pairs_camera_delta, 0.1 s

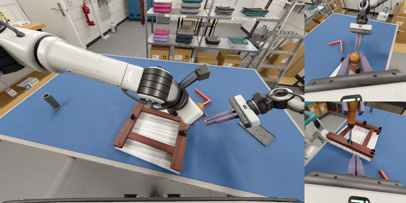R 263 97 516, -77 42 48, 0 -75 66, 2. L 174 37 404, 65 26 71, 39 69 -61, 35. Base. Camera 550, 0 -66 -75

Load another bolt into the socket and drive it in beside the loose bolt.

R: position x=+0 y=+0 z=+0 rotation rx=+0.0 ry=-0.1 rz=+0.0 grip=-2 | L: position x=-1 y=-10 z=-11 grip=-35 | base forward=+0 left=+0 turn_left=+0.0
